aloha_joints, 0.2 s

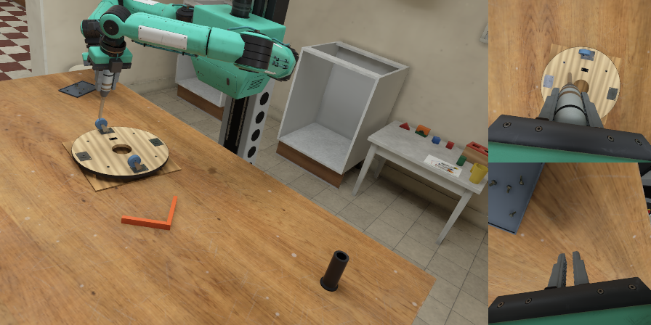R joints 77 80 -84 124 -84 75 -19, 439 -339 85, 0 28 -96, -88 45 13, 12. L joints 109 21 -101 77 -63 79 -46, 666 32 258, -1 -25 -97, -99 16 -3, 35. Torso joints 536. Base. Camera 1305 999 752, -71 -47 -52, -63 75 19
[1.899, 0.364, -1.760, 1.340, -1.107, 1.381, -0.800, 0.32, 1.339, 1.393, -1.464, 2.171, -1.475, 1.303, -0.339, 0.11, 0.536, 0.000, 0.000, 0.000]

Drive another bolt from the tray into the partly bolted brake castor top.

[1.897, 0.235, -1.830, 1.094, -1.124, 1.471, -0.836, 0.00, 1.338, 1.471, -1.468, 2.169, -1.564, 1.385, -0.278, 0.11, 0.535, 0.000, 0.000, 0.000]
